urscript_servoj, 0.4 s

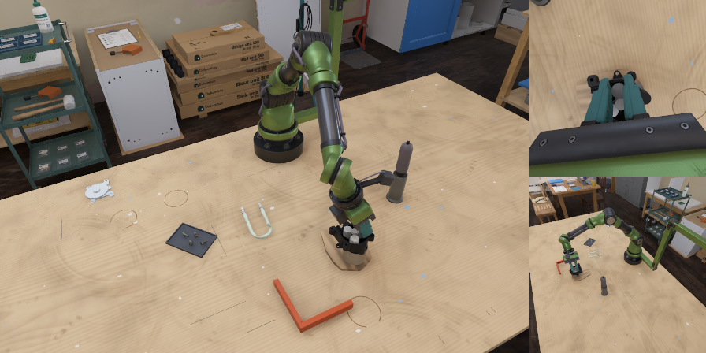R joints 2 41 -17 81 14 82 38, 495 -26 100, 3 40 -92, 100 -6 1, 20. Camera 960 -464 783, -70 30 -65, 42 90 -4
servoj([0.0325, 0.7165, -0.2995, 1.4138, 0.2414, 1.4243, 0.6610])
rq_move(202)

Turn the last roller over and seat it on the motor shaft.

servoj([0.0327, 0.7011, -0.3016, 1.3979, 0.2181, 1.4625, 0.6641])
rq_move(161)
